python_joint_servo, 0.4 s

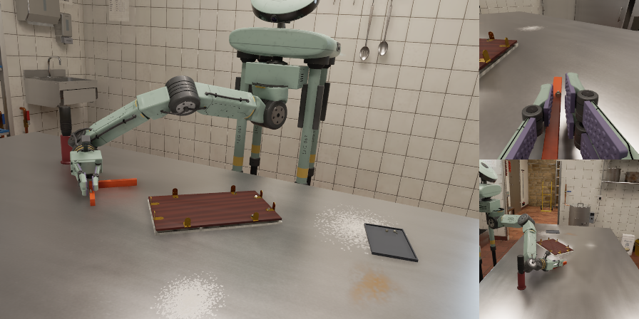R joints 29 104 136 67 112 110 -132, 784 -324 34, 68 70 -22, 72 -70 0, 13. Torso joints 542. Base. Camera 1493 331 403, -91 -30 -29, -34 94 8
arm.servo_j([0.504, 1.821, 2.368, 1.161, 1.963, 1.918, -2.310])
arm.gripper.move(0.013)
torso.move(0.542)
base.move(0.000, 0.000, 0.000)

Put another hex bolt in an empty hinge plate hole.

arm.servo_j([0.487, 1.830, 2.368, 1.187, 1.970, 1.902, -2.309])
